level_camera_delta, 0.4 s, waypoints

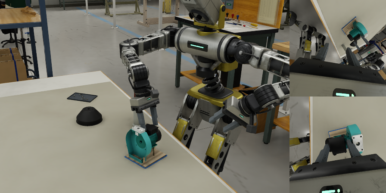R 22 586 1137, 19 96 -18, -70 0 -71, 56. L 269 529 1034, -54 71 45, -81 -58 -6, 56. Base. Camera 724, 0 38 93, 100 -1 0

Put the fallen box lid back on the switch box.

R499494501500500500500 L500500500 B500500500
